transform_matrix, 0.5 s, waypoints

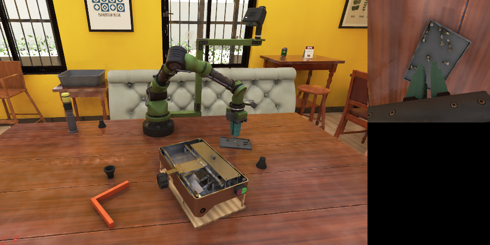R 175 363 53, -3 5 -100, 93 36 0, 13. Camera 1075 -6 535, -90 12 -42, 13 99 1
matrix: -0.360 0.933 -0.026 0.175 0.931 0.361 0.054 0.363 0.060 -0.005 -0.998 0.053; gripper: 0.013

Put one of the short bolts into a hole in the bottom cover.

matrix: -0.334 0.942 -0.048 0.174 0.934 0.337 0.115 0.369 0.124 -0.006 -0.992 0.019
